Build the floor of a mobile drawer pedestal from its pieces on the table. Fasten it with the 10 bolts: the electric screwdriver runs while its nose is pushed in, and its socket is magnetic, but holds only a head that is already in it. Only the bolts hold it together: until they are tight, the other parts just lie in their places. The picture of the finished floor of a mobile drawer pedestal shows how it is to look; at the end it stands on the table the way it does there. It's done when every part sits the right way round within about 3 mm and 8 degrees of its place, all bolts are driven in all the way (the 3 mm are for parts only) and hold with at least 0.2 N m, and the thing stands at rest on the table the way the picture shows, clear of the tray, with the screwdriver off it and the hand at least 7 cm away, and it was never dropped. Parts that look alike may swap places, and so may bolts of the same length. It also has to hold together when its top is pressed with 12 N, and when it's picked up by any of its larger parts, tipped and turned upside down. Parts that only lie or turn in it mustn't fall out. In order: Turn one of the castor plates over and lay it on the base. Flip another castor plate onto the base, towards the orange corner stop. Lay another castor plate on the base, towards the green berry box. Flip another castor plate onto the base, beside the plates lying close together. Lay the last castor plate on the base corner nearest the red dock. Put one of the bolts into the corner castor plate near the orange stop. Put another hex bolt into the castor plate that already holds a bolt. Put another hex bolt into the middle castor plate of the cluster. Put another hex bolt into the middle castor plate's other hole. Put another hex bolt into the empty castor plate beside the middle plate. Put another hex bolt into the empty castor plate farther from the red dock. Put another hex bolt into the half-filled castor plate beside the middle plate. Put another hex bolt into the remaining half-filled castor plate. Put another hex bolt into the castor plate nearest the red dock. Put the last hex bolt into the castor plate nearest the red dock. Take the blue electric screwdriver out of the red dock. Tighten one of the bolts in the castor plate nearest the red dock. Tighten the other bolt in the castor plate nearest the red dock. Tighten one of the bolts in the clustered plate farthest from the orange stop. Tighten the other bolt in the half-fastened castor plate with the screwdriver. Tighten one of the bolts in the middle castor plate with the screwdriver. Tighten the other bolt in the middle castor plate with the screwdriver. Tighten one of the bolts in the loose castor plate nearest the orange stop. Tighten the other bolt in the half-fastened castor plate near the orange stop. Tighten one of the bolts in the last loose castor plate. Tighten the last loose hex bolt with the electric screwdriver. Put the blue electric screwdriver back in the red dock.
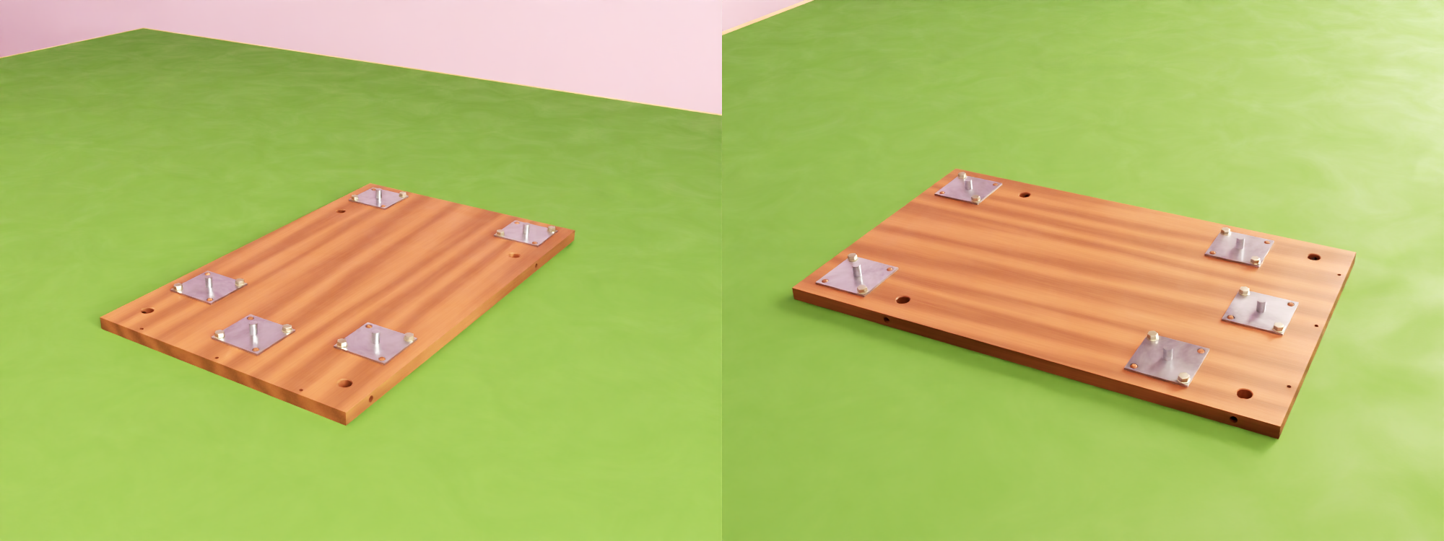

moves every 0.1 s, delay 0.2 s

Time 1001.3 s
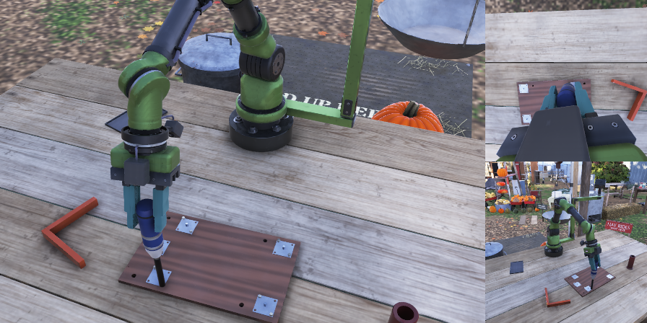C539 R460639380494594465402501519034e490565471

hold
hold
hold
hold
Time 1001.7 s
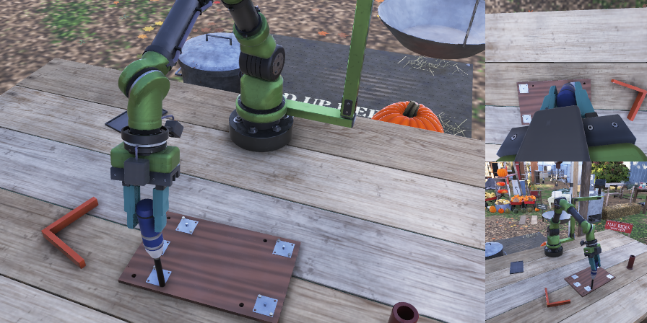C539 R460639380494594465402501519034e490565471

hold
hold
hold
R494503501499500496500
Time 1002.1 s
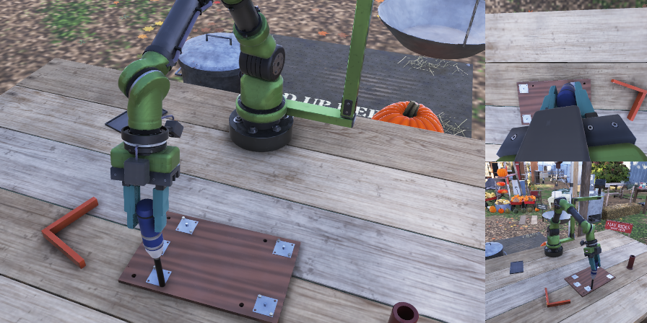C539 R460639380494594465402501519034e490565471

R487500502498500492500
R480502504497500487500
R476504505496500485500e468512503
R474506506496501483500
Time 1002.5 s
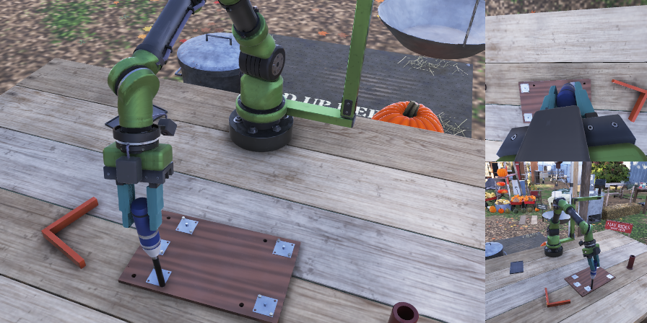C539 R458639381499593464402507519034e487566471

R474507506496501483500
R477508505497500485500
R482507503498500488500
R489503502498500493500
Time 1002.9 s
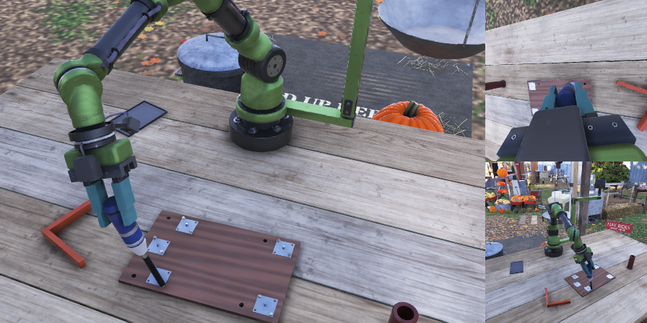C539 R447640383522589459407531519034e473572472

R494498501499500497500
R499492500500500500500
R502489500500499501500
R510487501501497507500
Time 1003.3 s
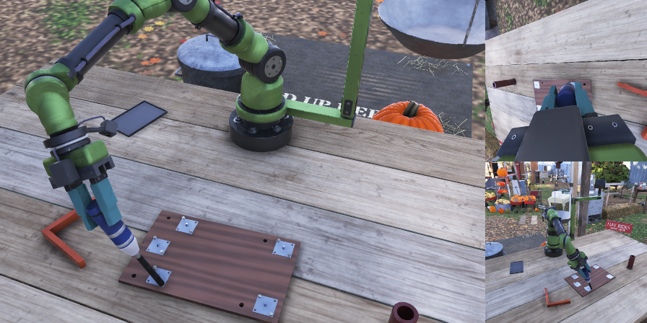C539 R442642384532584457411543517034e467577471

R518486502503495513500
R524487504503493518500
R526491509503492520500
R524494511502493519500
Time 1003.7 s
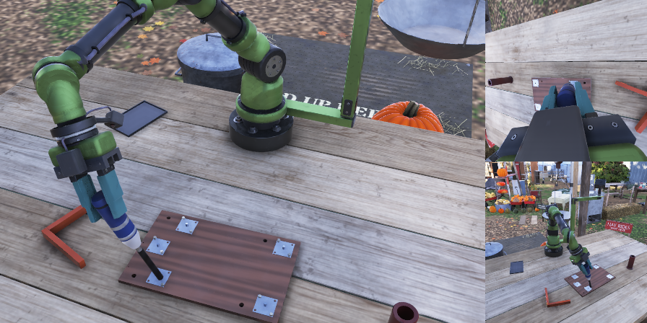C539 R446637385525588460407533515034e472573472

R521495509501495515500
R515497507500497510500
R510499505500498506500
R505500503
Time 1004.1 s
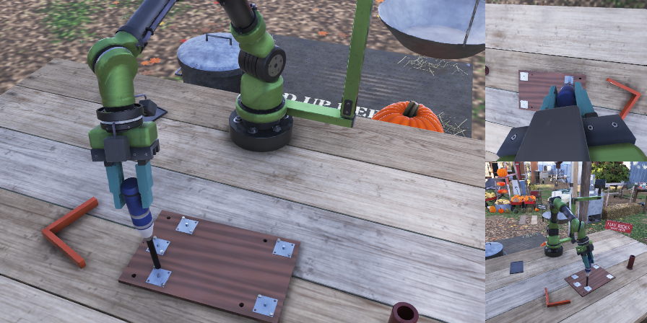C539 R456634388504593464400506506034e486563477

hold
hold
hold
hold
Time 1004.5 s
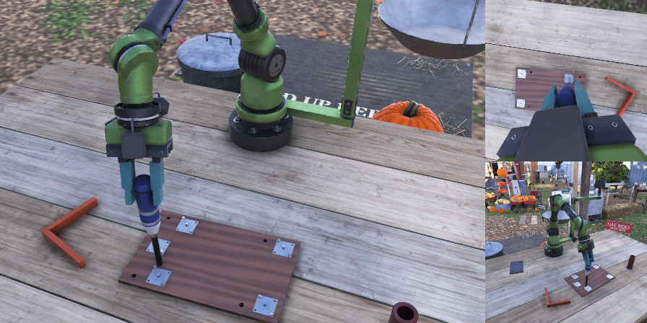C539 R459635390499593464400501504034e489561479

R500499500500500501500
hold
hold
hold
hold
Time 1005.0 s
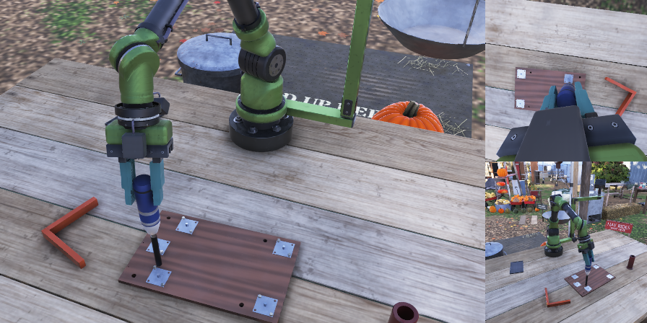C539 R459635390499593464400500504034e489561479

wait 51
R496501501500502500500
R491503502500505500500
R491504502500506500500
R495503501500507500500
R499503500500507500500
R500502500500507500500
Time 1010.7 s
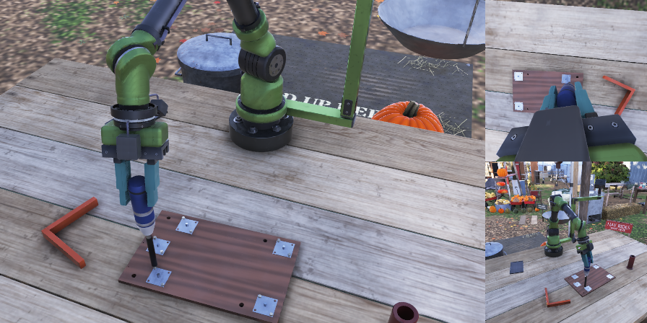C539 R456636390497593464400500510034e489561479

R500503500500505500500
R500506499
R501507499
hold
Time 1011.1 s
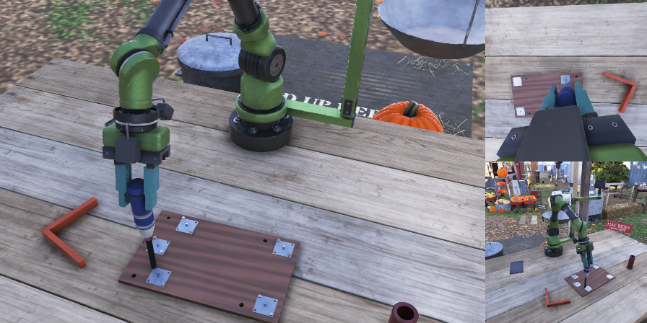C539 R455637390493593464402500519034e490561478

R501505500
R501506500
hold
R500505500500500500500
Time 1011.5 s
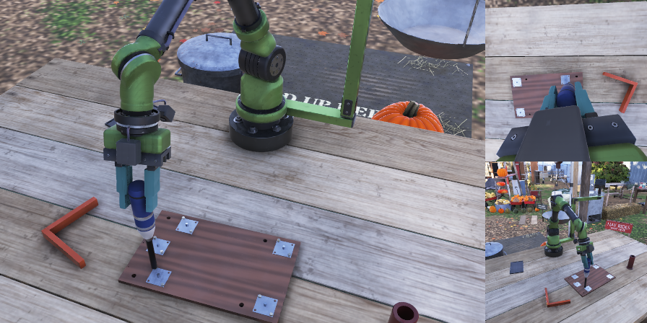C539 R456638390493593465402500519034e490562478

hold
hold
hold
R500505500
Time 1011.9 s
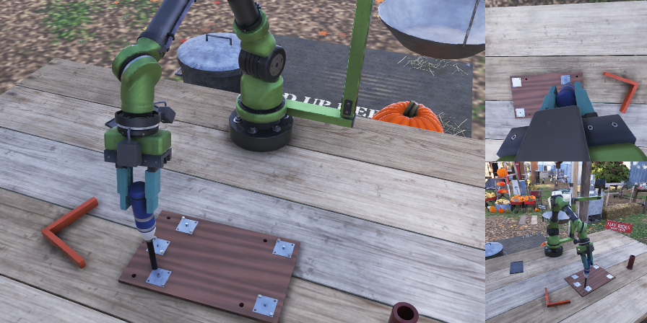C539 R456638390493593465402500519034e490562478

hold
hold
R500505500
R500505501
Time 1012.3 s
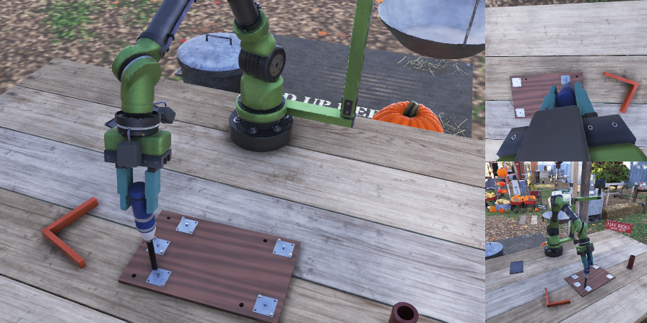C539 R456639390493593465402500519034e490562478

R499505500
R499505500
hold
R499505500
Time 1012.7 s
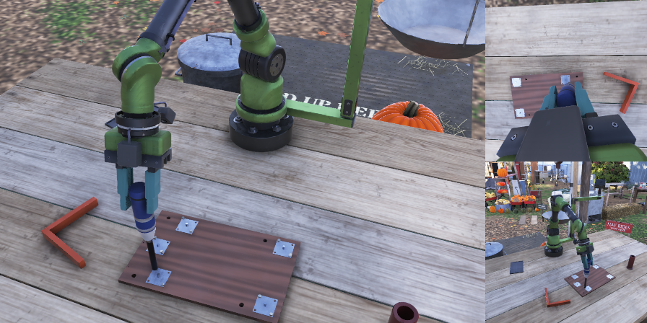C539 R456639390493593465402500519034e489562478

hold
hold
R500505500
hold
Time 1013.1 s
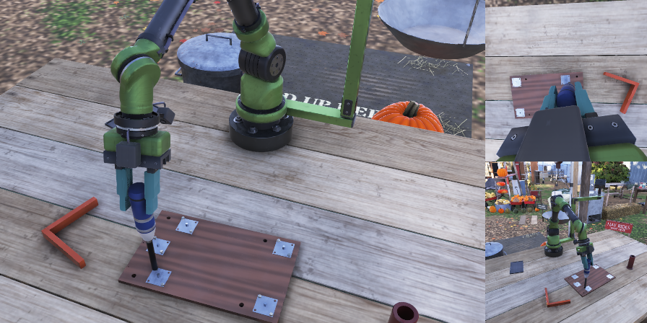C539 R456639390494593465402501519034e489562478

hold
R499505500
hold
hold
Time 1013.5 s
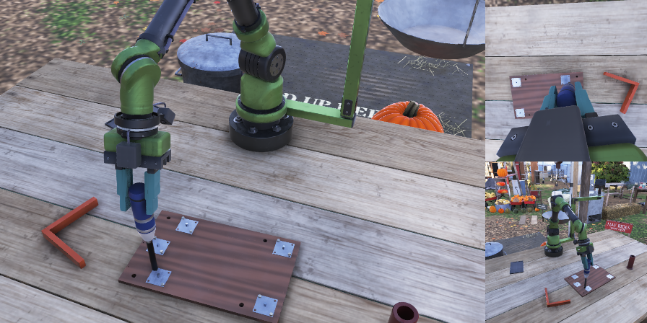C539 R456639390493593465402500519034e489562478

hold
hold
hold
hold
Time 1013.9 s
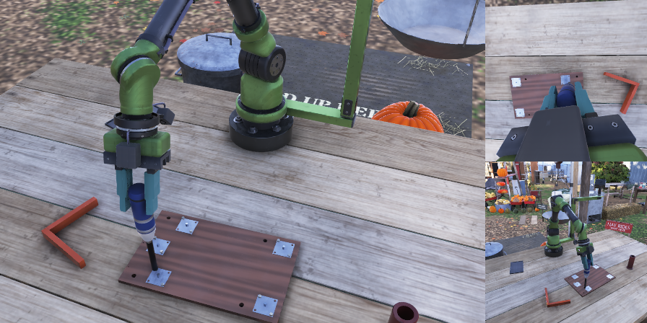C539 R456639390494593465402501519034e489562477

hold
hold
hold
hold
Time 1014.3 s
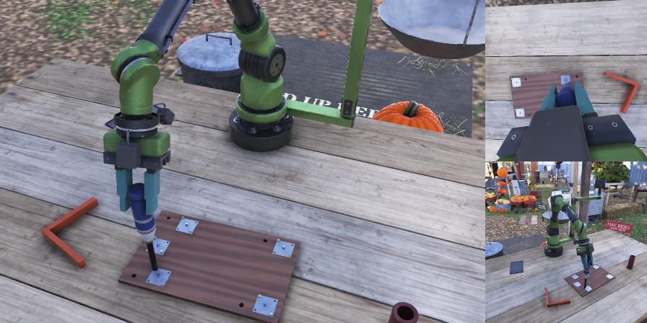C539 R456639390494593465402501519034e489562478

hold
hold
hold
hold
hold
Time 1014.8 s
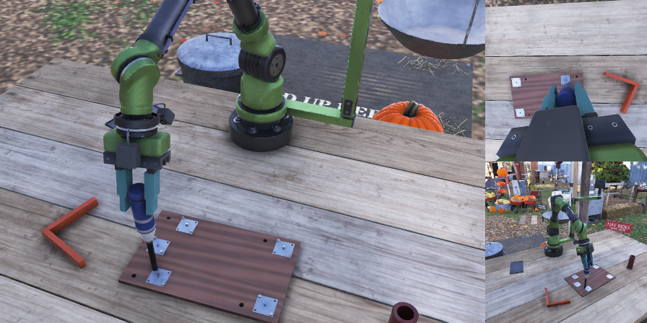C539 R456639390494593465402501519034e489562477

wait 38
R505502499500500503500
R512499498501500508500
R519500496502500513500
R522503494503500515500
R524504494503499516500
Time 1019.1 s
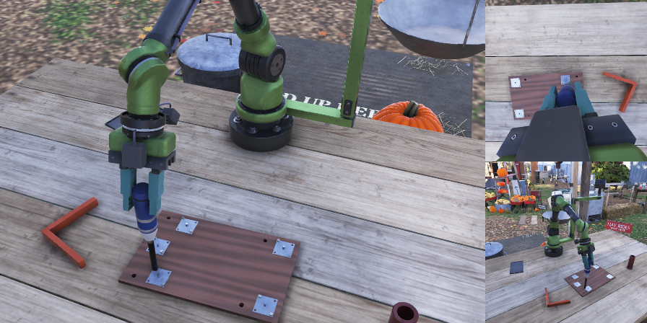C539 R458639389489593466402495520034e492561478

R524506496503499517500
R523506497502499516500
R519506497502500513500
R513503497502500509500
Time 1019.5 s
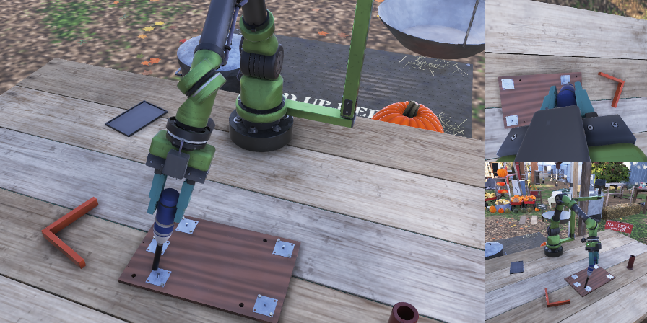C539 R468640387466589471406471518034e501560475

R507498498
R503492500
R500488502499499499500
R492487508499498494500
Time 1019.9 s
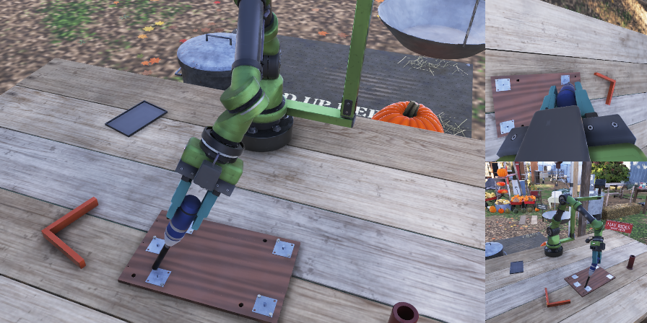C539 R474642386454585473411458517034e506561473

R480488515499496487500
R472489519498494482500
R468491520498493481500
R471493518498493482500
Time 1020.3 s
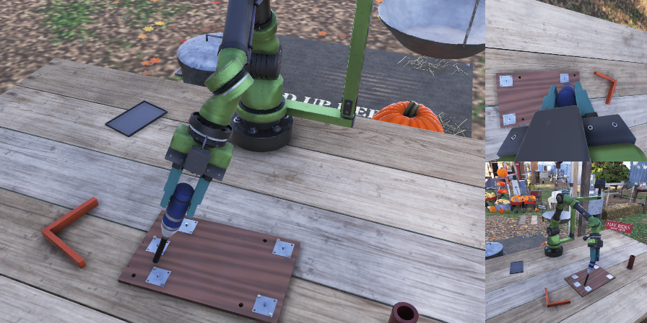C539 R470637390464588470407467515034e503559478

R476495514498494485500
R484497510498495489500
R490499507499497493500
R495499504
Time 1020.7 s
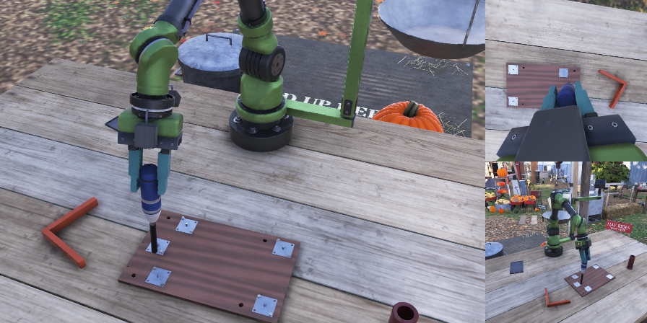C539 R458634397491593465400493507034e495558484

R498499502500499499500
hold
hold
R500500500
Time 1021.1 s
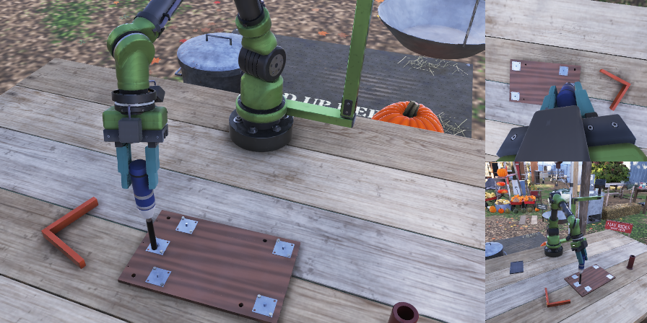C539 R455634399498593464400500504034e493558484

hold
hold
R500499500
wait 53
R504501501500503500500
R509504502500506500500
R508505501500507500500
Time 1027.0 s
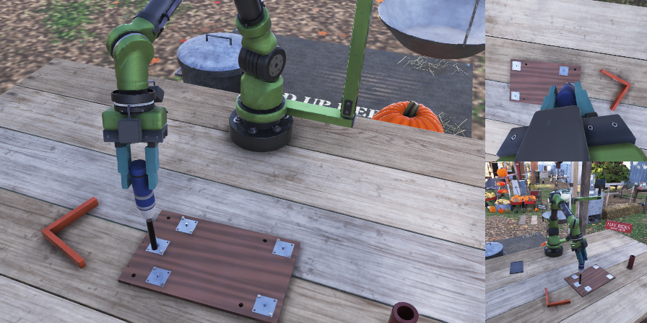C539 R455634399499593464400500503034e493558484

R503504501500507500500
R500503500500507500500
R499502500500507500500
R499504501
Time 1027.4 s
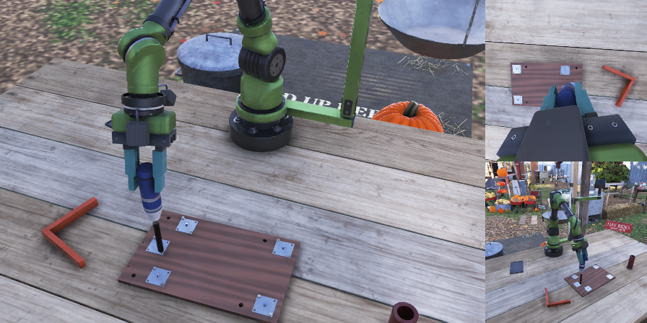C539 R458636399495593464401500513034e495558485

R499506501
R500507500
R500506500
hold
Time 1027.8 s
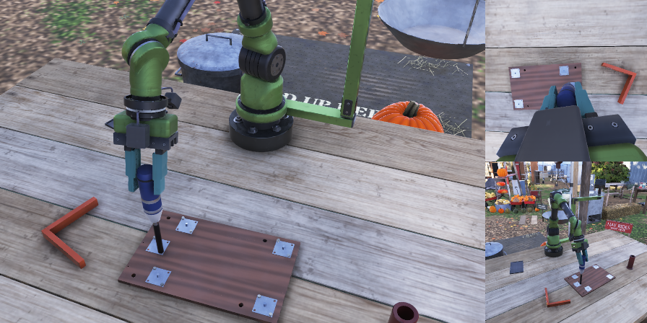C539 R458637400493593464402500519034e495558485

R500505500
R500506500
R500505500500500500500
R500505500
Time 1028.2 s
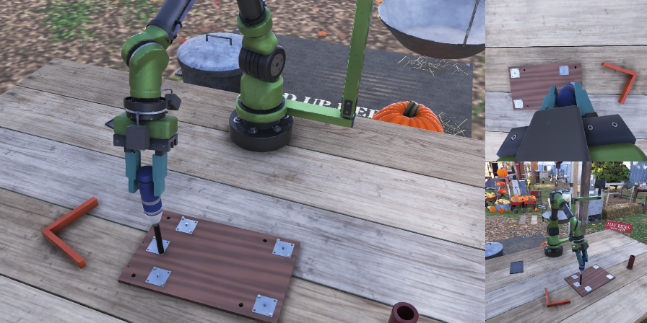C539 R457638400493593465402500519034e495558484

hold
R500505500
R500505500
R500505500
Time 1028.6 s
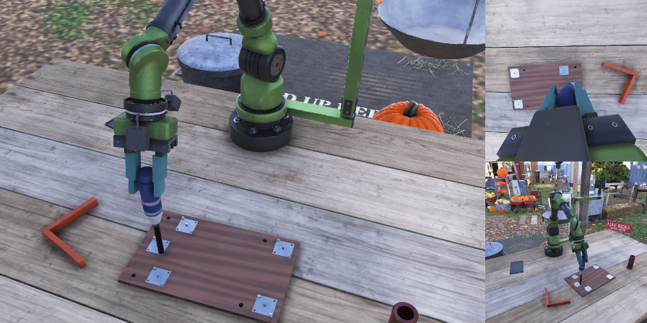C539 R457639399493593465402500519034e495558484

R500505500
hold
R500505499
hold
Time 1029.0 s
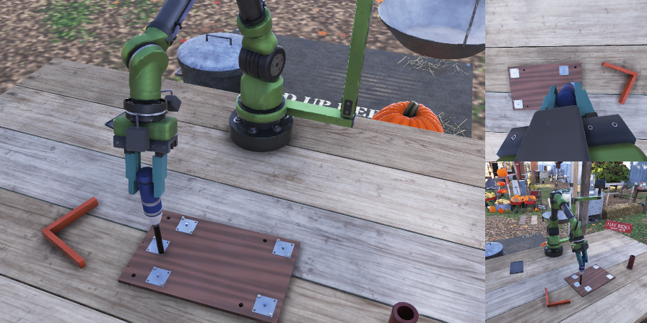C539 R457639399494593465402500519034e495558484

R500505500
hold
hold
hold
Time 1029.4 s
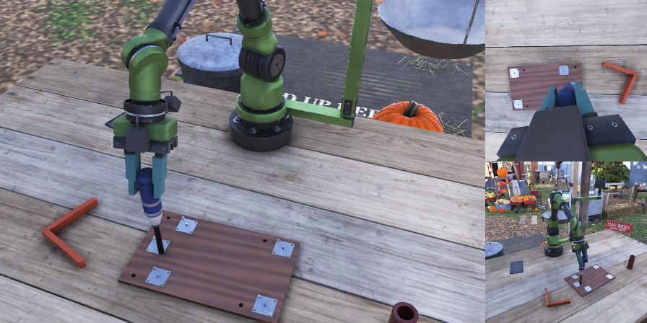C539 R457639399494593465402500519034e495558484

R501505500
hold
hold
hold
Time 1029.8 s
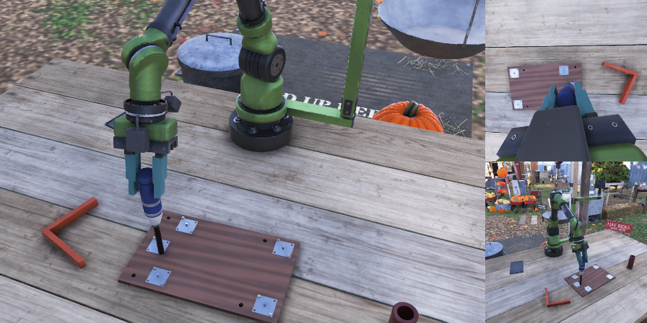C539 R457639399493593465402500519034e495558484

hold
R500505500
hold
hold
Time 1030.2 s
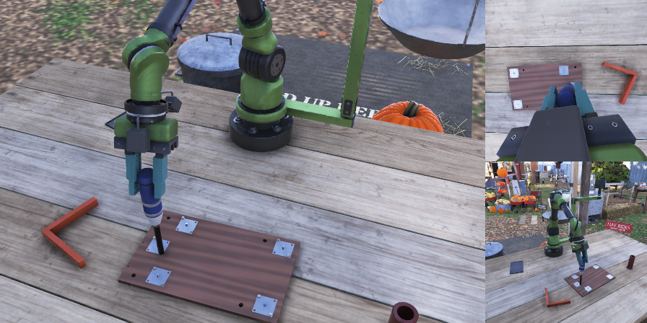C539 R458639399493593465402500519034e495558484

hold
hold
hold
hold
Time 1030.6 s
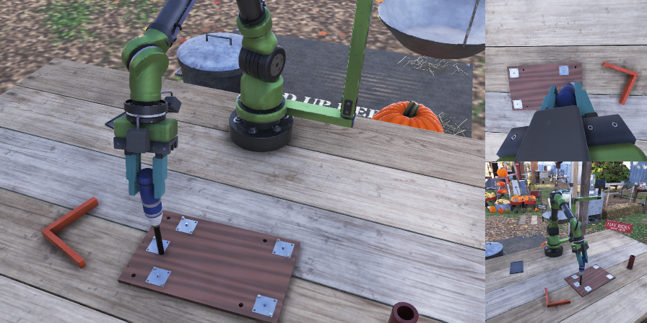C539 R457639399493593465402500519034e495558484

hold
hold
hold
hold
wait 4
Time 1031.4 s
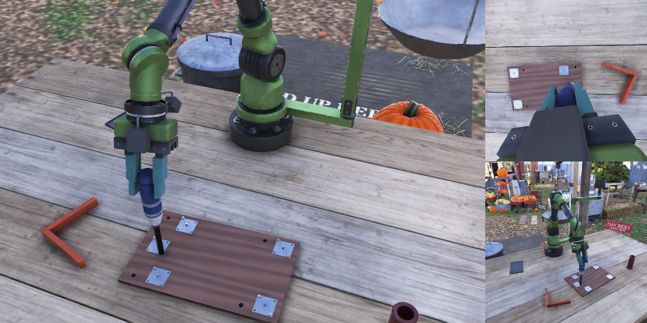C539 R457639399493593465402500519034e495558484

hold
R498504501499500499500
R492501502498500494500
R485500503498500490500
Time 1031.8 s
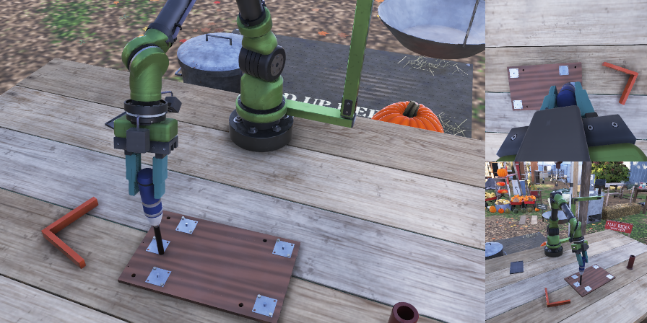C539 R457639399493593465402500519034e495558484

R480502503497500486500
R477504504497500484500
R475506504496500482500
R476506505496500483500
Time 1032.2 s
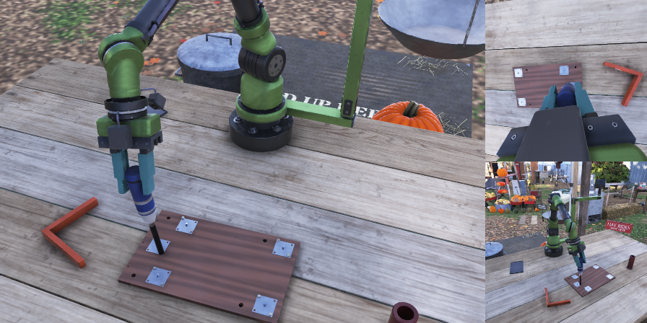C539 R452639401506592462403514519034e489560483

R478507504497500485500
R482505503498501489500
R489500502498501494500
R496495501499500498500
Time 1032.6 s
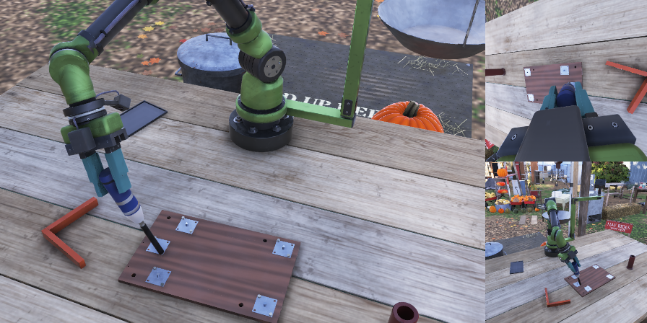C539 R442641403528587458409537517034e475567481

R500490499500499500500
R503488499501499504500
R512486502502497510500
R522487505503494515500
